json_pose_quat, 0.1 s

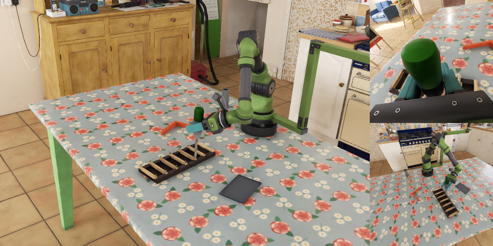R 437 59 156, 47 -78 -42, -87 -50 -6, 42. Camera 1245 1129 814, -53 -73 -43, -82 58 2
{"arm": {"position": [0.437, 0.059, 0.156], "rotation": [0.249, 0.720, -0.436, 0.479], "gripper": 0.042}}

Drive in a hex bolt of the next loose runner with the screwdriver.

{"arm": {"position": [0.437, 0.059, 0.153], "rotation": [0.249, 0.721, -0.436, 0.478], "gripper": 0.033}}
